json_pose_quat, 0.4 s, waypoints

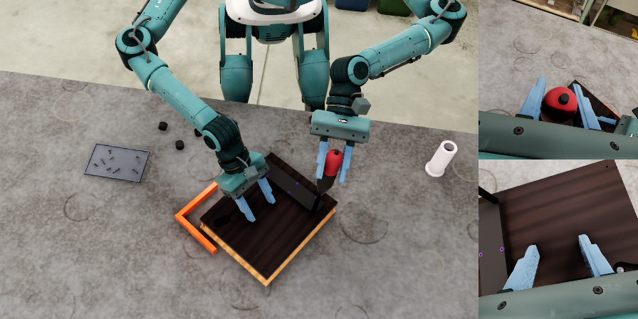R 648 -137 826, 47 38 -80, 63 -78 0, 56. L 679 -7 1002, 81 -26 -52, -26 -96 7, 34. Base. Camera 1154 -239 1830, -54 6 -84, 10 100 0
{"right": {"position": [0.648, -0.137, 0.826], "rotation": [0.106, -0.894, -0.318, -0.298], "gripper": 0.056}, "left": {"position": [0.679, -0.007, 1.002], "rotation": [0.094, 0.867, -0.101, 0.479], "gripper": 0.034}, "base": [0.000, 0.000, 0.000]}

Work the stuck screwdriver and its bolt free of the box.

{"right": {"position": [0.647, -0.142, 0.807], "rotation": [0.099, -0.900, -0.317, -0.282]}, "left": {"position": [0.673, -0.012, 1.000], "rotation": [0.077, 0.866, -0.108, 0.482], "gripper": 0.010}}
